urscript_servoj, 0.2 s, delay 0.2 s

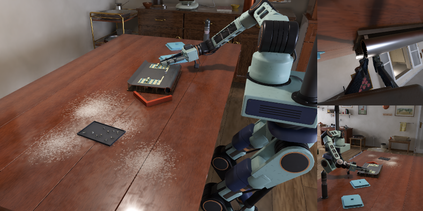R joints 85 83 42 72 37 56 51, 542 -371 55, 82 50 -28, -52 86 1, 17. Torso joints 316. Base. Camera 107 933 554, 30 -82 -49, -94 -34 0
servoj([1.4851, 1.4433, 0.7305, 1.2481, 0.6382, 0.9802, 0.8961])
rq_move(224)
set_torso([0.316])
set_base([0.000, 0.000, 0.0000])

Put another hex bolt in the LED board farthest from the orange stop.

servoj([1.4792, 1.3850, 0.7308, 1.2829, 0.6322, 0.9872, 0.9156])
rq_move(215)
